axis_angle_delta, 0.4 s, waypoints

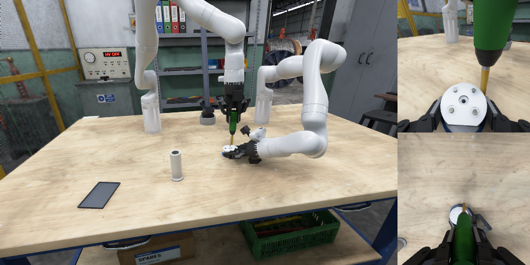R 380 31 162, 0 3 -100, 0 100 3, 29. L 404 25 18, -74 -53 -42, -58 81 0, 65. Camera 1072 -216 415, -91 13 -40, 16 99 -2

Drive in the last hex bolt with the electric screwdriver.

right position: -0.2 -0.6 -1.0; rotation: -0.98 0.12 -0.15 2.3; gripper: 0.0
left position: 0.1 0.1 -0.1; rotation: 0.27 -0.43 0.86 0.4; gripper: 6.0
